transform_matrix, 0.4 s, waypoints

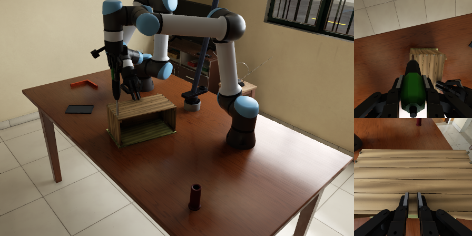R 390 -34 943, 14 70 -70, 98 -19 0, 14. L 566 72 1135, 1 0 -100, -20 -98 0, 33. Camera 1224 1163 1638, -60 -63 -49, -74 67 4
right matrix: 0.137 0.981 0.139 0.390 0.691 -0.195 0.696 -0.034 0.710 0.001 -0.704 0.943; gripper: 0.014
left matrix: 0.980 -0.199 0.007 0.566 -0.199 -0.980 -0.002 0.072 0.007 0.000 -1.000 1.135; gripper: 0.033

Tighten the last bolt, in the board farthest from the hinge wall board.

right matrix: 0.138 0.981 0.138 0.389 0.693 -0.195 0.695 -0.034 0.708 0.000 -0.706 0.942
left matrix: 0.980 -0.199 0.008 0.566 -0.199 -0.980 -0.004 0.072 0.009 0.002 -1.000 1.133; gripper: 0.023
